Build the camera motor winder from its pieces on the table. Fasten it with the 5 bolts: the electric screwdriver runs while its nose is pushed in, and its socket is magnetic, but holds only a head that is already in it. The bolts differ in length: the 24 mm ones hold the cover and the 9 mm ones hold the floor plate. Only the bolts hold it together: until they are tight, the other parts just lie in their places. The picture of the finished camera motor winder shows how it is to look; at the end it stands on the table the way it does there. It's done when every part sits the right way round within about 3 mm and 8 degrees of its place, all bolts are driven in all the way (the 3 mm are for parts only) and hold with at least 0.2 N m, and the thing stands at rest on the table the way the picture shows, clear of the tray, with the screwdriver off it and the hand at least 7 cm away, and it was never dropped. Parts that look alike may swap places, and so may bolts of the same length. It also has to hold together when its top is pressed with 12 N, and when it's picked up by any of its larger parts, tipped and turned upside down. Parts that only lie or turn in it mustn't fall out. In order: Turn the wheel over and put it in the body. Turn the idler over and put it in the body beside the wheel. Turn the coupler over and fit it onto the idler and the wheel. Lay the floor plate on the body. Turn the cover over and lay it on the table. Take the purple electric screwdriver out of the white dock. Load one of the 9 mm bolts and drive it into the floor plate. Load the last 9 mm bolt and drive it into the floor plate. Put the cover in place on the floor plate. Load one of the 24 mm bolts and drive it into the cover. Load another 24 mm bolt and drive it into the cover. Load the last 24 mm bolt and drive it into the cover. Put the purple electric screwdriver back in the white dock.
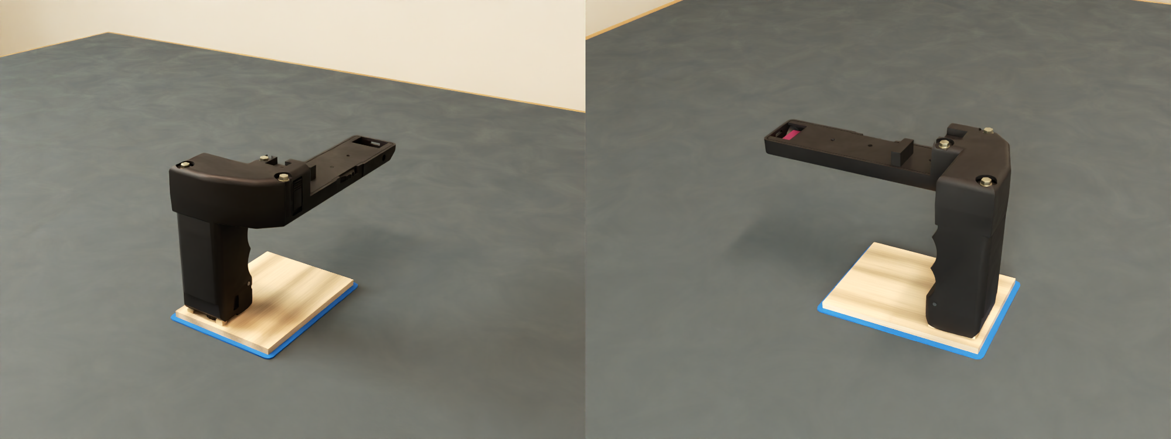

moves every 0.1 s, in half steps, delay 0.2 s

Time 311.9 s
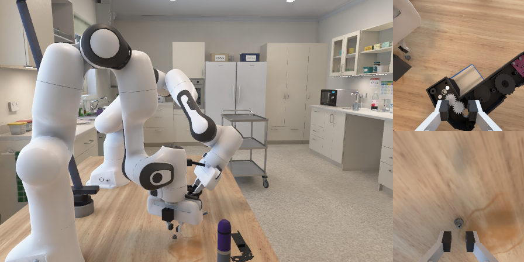C509 R482620475500600500589500455020e436472448 L498603521441580486477500597026e454495595

L500478500
L500472500
L498472501
L500478500
L500486500
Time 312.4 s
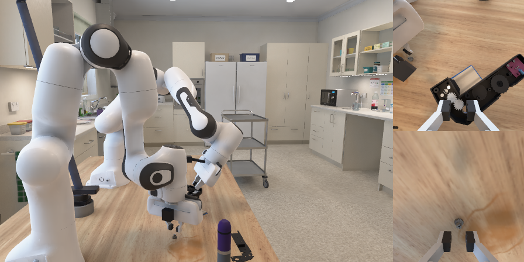C509 R482620475500600500589500455020e437472448 L498598521441580486477500597022e452493595

hold
hold
hold
hold
hold
hold
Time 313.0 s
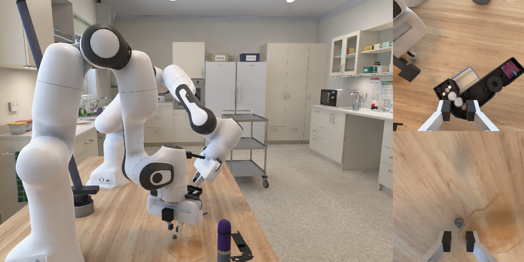C509 R482620475500600500589500455020e437472448 L498595521441580486477500597022e451492596

hold
hold
hold
hold
L500498500
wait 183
R502502499
R500504500
R500508500
R500514500
R499518498
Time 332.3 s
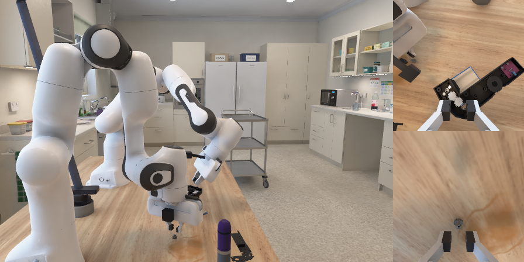C509 R482621475500600500589500455020e437473448 L498595521441580486477500597022e451492596

R497516499
R500510500
R502506499
R500506500
hold
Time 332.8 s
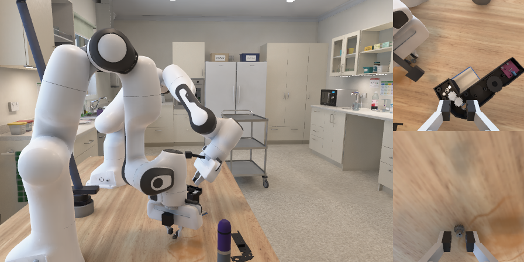C509 R482625474500600500589500455020e441475450 L498595521441580486477500597022e451492596

R500500500
hold
R500500500500500500492
R500500500
hold
R500500500500500500493
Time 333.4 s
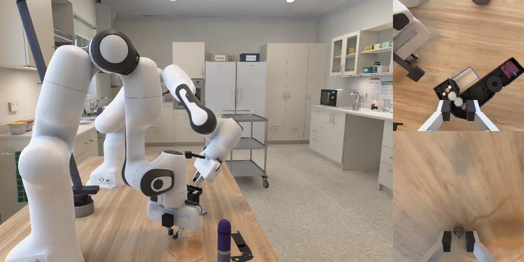C509 R482625474500600500589500455020e441475450 L498595521441580486477500597022e451492596

R500500500500500500495
R500500500500500500497
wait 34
R500496500503508501500 L500498500
R500492500507518500500 L500494500
R503486501514534503500 L500488500500498500500
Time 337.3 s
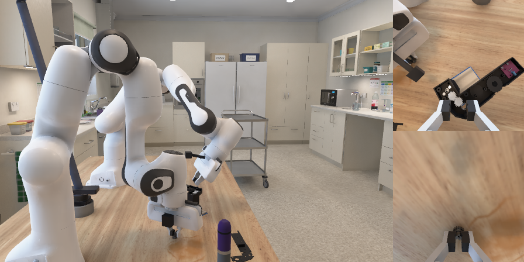C509 R482625474500600500589500455008e441475450 L498595521441580486477500597022e451492596

R501480502520548506500 L503482501499496498500
R501476502523556507500e497492438 L504480500499486498500
R501474502524556509500e494492440 L507482500501476497500
R501470506524558513500 L510484501499466498500
R504466510527560517500 L512484500497458499500
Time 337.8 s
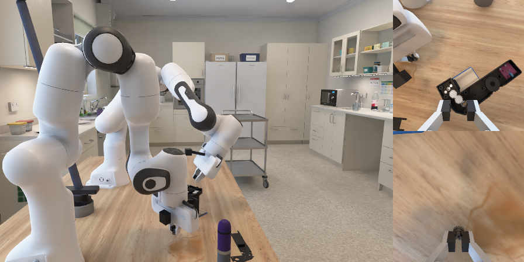C509 R482621475499599514569511428008e441474440 L499591521443580483472501596022e449489597

R505462511527560521500e481496432 L514484501496452500500
R506458513528558523500 L513482499494452501500
R505456516528558527500 L513482499493454504500
R505456516528556530500 L514484501493454507500
R505456516527554533500 L513484502490454511500
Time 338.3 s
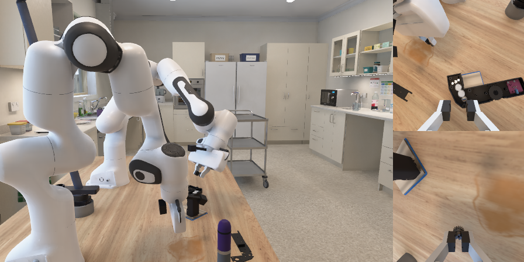C509 R482612477498593537518537409008e436472423 L502587521454580461438503579022e443483601

R506458517526554535500 L511484503488456512500
R506460517527552540500 L507482503486458516500
R506460517526548543500 L501482506485458518496
R505458516526546543500 L495482510484458519500
R505458516526546545500 L487482510484462519496
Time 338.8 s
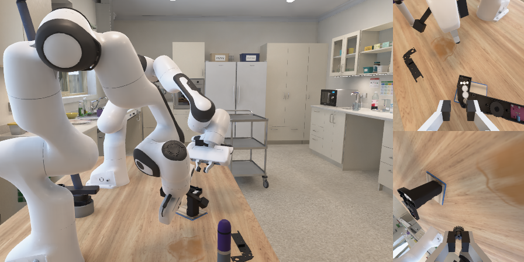C509 R484600481497580560459554426008e429471411 L505583521468571437411500546022e438478604

R503458517527544547500 L486482511481464523496
R504458518526540550500 L486482511481464526500
R507460519524536551500 L485482514479466527500
R512464523525534553500 L484482512477470528500
R514466527526534554500e509506492 L487482513477472531500
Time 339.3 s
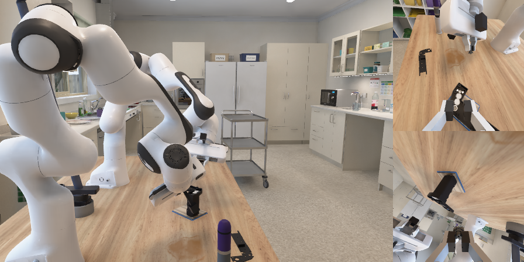C509 R485589486496562578414538465008e423472404 L502578524482554418402485512014e431474607

R515468528525530555500 L486480511475474532500
R515468528525526555500 L485480514473474533503
R514468527524524558500 L483484515472478534500
R517468527525522560500 L486484516472480534496
R518468529525518560500 L486484516470482535500
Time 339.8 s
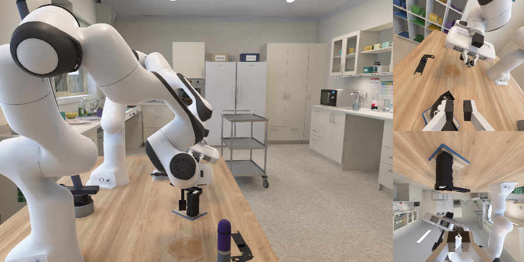C509 R488580493495541591400492498008e425473402 L498573527494531405410458492016e426471609

R518468526525516560500 L487482510471486532500
R517470527524512563500 L488486507474490530500
R515470528523510561500 L489490493479494523500
R514470531521506557500 L494496478485498514500e520510509
R512478535518504545500 L498500466493500507500
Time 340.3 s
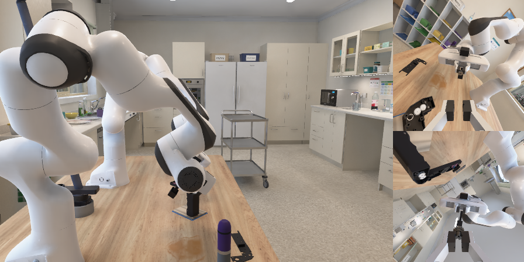C509 R493572500494516599422438505008e432478398 L495568530504506400428431493012e426471612

R506488541512502530500 L502500461
R501494539507502515500 L500500462
R498498532503500505500 L500498474
R499500517 L502500487
L500498496
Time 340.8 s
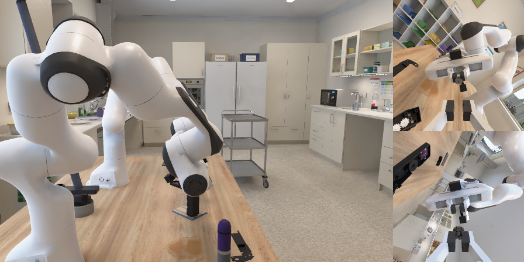C509 R495567510494500600449414497008e441484397 L494568522505499400433426497012e430473612

R500500500
hold
hold
hold
hold
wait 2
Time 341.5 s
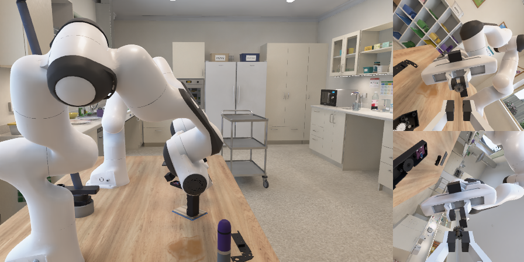C509 R495567512494500600450414497008e442485397 L494567520505500400433426497012e430473612

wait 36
L501500497
L500500493502498499500
L499500487503498501500
L497500480503496501500
L500500481503496501500
L498500482
L502500487502498499500
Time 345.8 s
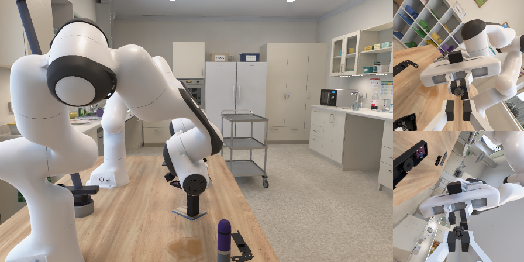C509 R495567512494500600450414497008e442485397 L494567517507501400433426494012e430473611

L501500490
L501498494
L501500497
hold
hold
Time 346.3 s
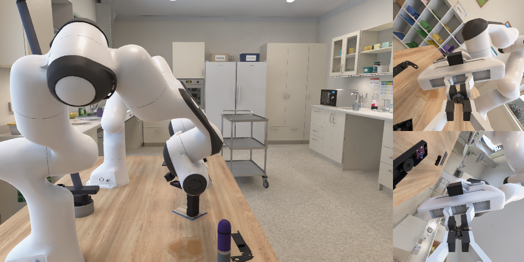C509 R495567512494500600450414497008e442485397 L494567514508502400433426493012e430473609

L500500500500500500495
hold
hold
L500500500500500500497
hold
hold
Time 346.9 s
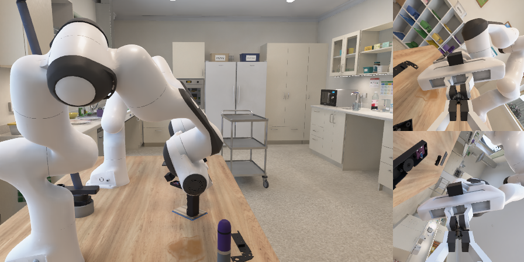C509 R495567512494500600450414497008e442485397 L494567514508502400433426493005e430473609

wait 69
R500500500500500500512
hold
hold
hold
hold
R501500494
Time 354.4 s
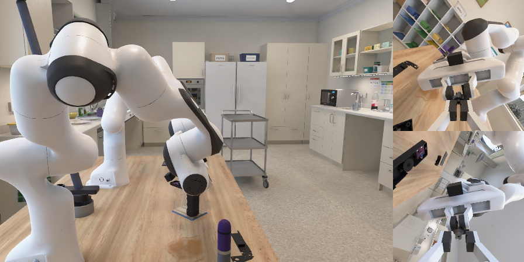C509 R495567512494500600450414497020e442485397 L494567514508502400433426493004e430473609

R502500485
R502500466 L500500500503500493500
R503500447 L499500503507500484500
R504500427 L499502503512502469500
R503502414500500500500e455490476 L499502506519504455500
R503502406 L499502506523506446500
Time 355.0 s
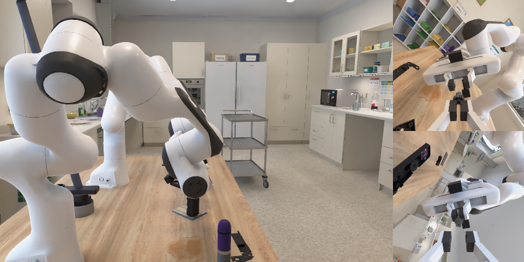C509 R496567505494500600450414497020e438483396 L494567515508504400429430491004e429472609

R504498404 L499500506524510440500
R503498421 L499502506526512439500
R500500443 L499500506526514439500
R501500471 L499502506524516440500
L500502507524516440500
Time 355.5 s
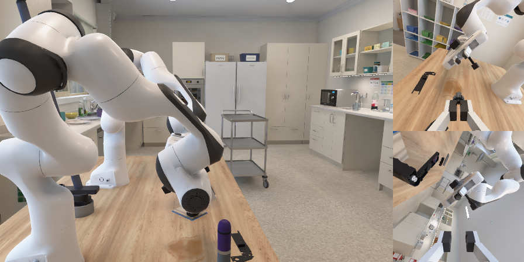C509 R497567482495500600450414498020e426480391 L494568516508520402404476488004e423470606

R500498500 L500502507525520442500
L500502507525522442500
R500500500 L500502507524524443500
L499502506525526445500
L500502507525528445500
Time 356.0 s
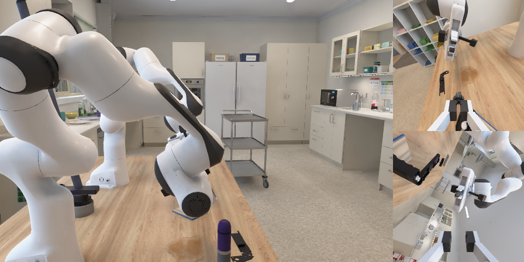C509 R497566478494500600450414497020e425480391 L494569518507538408406533506004e416467604

L501502509525530445500
L500502507524532448500
L500504504525534449500
L504510502523536450500
L506512501525538452500
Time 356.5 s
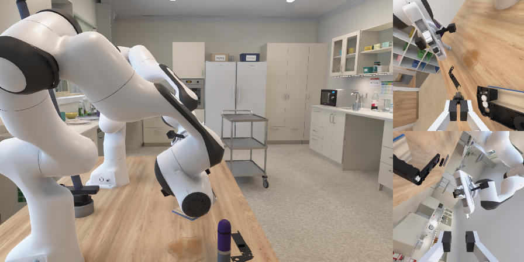C509 R497567478494500600450414497020e425480391 L494569520507554416440569540004e412466603

L504516502524540455500
L504516502524542455500
L506516501522544456500
L506514501523546458500
L506514501524548459500
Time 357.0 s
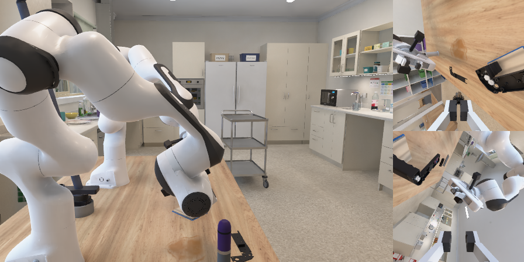C509 R497567478494500600450414497020e425480391 L495573521505569428495572569004e414467602

L506514501523548460500
L506514501522550463500
L504514502521550466500
L504514502522552468500
L507514503522554468500
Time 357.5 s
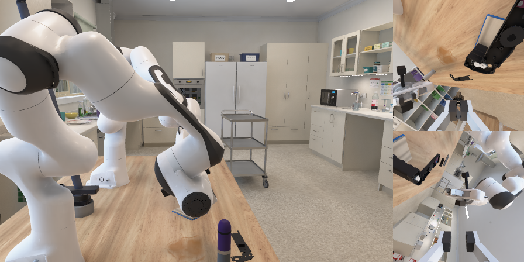C509 R497567478494500600450414497020e425480391 L496576522504582442552547571004e417468601

L507516503522556470500
L504516502521556473500
L504514502520558476500
L506514501521558477500
L507514503521558480500
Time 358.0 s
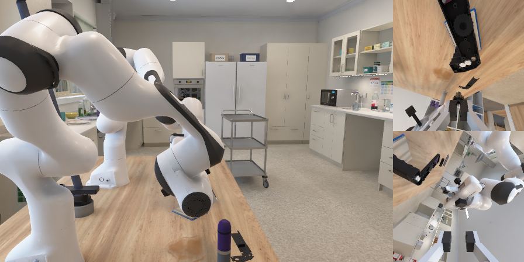C509 R497567478494500600450414497020e425480391 L498581522503591458591514539004e420469600

L504514502522560482500
L505514504521562485500
L504514502520562487500
L505512504521562489500
L505512504520562490500
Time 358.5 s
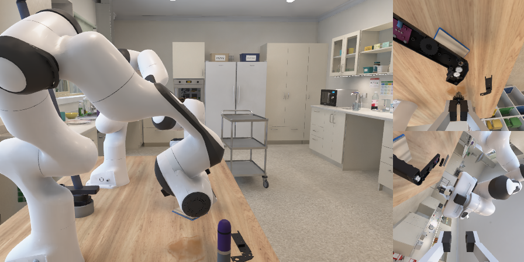C509 R497567478494500600450414497020e425480391 L499584523501597476598494483004e425471599

L505514504519560493500
L504514502518560496500
L506520501517550497500
L504528500513536499500
L500538500507520500500
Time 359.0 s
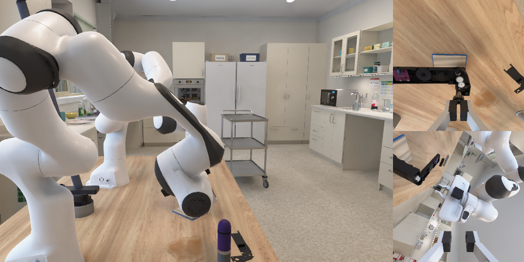C509 R497567478494500600450414497020e425480391 L500588524500600494571496430004e430474598

L499540498503508501500
L500536500500502500500
L501526502
L501514502
L500504500
